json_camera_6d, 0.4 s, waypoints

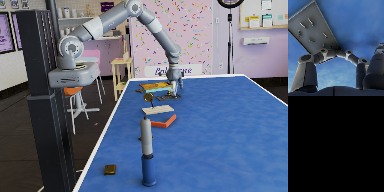R 200 -11 1742, 6 95 31, 26 -32 91, 0, tips 0 -12 159, 30 124 158, 0 11 161, -30 123 159. Base. Camera 504, -6 -96 -28
{"arm": {"position": [0.200, -0.011, 1.742], "rotation": [-0.963, -0.025, 0.269, 0.263, -0.317, 0.911], "gripper": 0.000, "thumb": [0.000, -0.012, 0.159], "index": [0.030, 0.124, 0.158], "middle": [0.000, 0.011, 0.161], "ring": [-0.030, 0.123, 0.159]}, "base": [0.000, 0.000, 0.000]}

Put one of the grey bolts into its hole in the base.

{"arm": {"position": [0.200, -0.011, 1.741], "rotation": [-0.961, -0.026, 0.275, 0.269, -0.316, 0.910], "gripper": 0.000, "thumb": [0.000, -0.011, 0.157], "index": [0.030, 0.118, 0.162], "middle": [0.000, 0.008, 0.158], "ring": [-0.030, 0.119, 0.162]}, "base": [0.000, 0.000, 0.001]}
